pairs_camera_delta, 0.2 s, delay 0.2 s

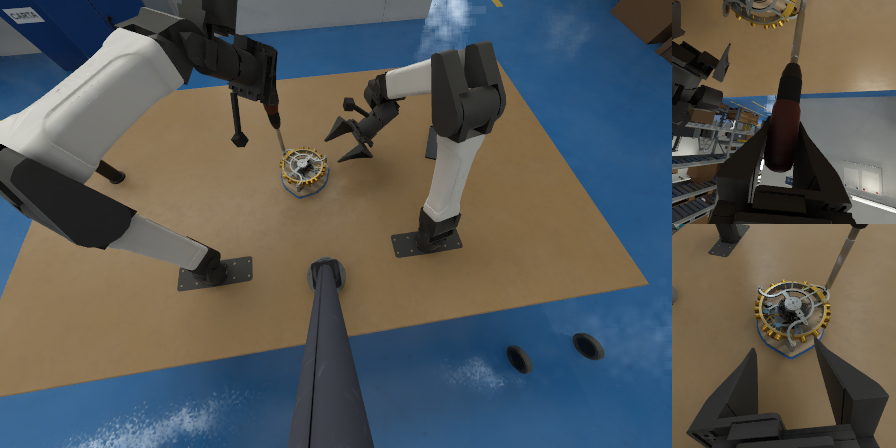R -5 -220 659, -73 52 44, -50 -85 17, 75. L -161 -298 538, 30 -36 88, -91 -38 15, 34. Camera 621, 0 -39 -92

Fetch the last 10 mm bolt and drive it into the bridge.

R: position x=+0 y=+0 z=+0 grip=-1 | L: position x=+0 y=+1 z=+2 rotation rx=-0.2 ry=-0.1 rz=+0.0 grip=-10
